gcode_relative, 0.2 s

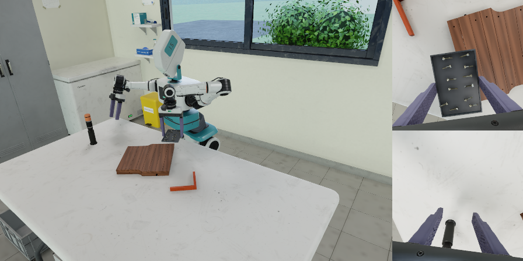R 483 -162 143, 34 4 -94, -12 99 0, 66. L 356 379 163, 1 0 -100, 68 -73 1, 96. Base. Camera 1105 1609 875, -54 -72 -44, -79 61 -4

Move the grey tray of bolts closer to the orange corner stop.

T1 G91 G1 X-3.1 Y-7.6 Z-0.1 A-0.2 B0.2 C-0.8 S66.3
T2 G91 G1 X6.1 Y-5.6 Z0.6 A0.3 B-0.2 C-0.8 S78.4
M100 (base) 0.0 0.0 4.9
